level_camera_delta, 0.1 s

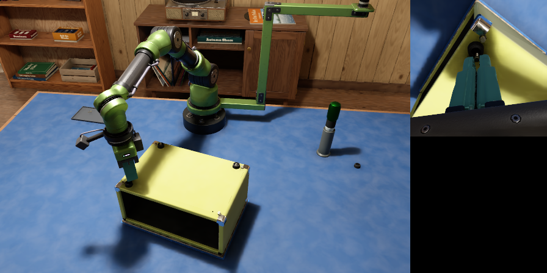R -202 631 664, 5 100 4, -38 -2 92, 6. Camera 814, -1 61 79, 100 1 0

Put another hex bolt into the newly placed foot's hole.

R499500499499500500494
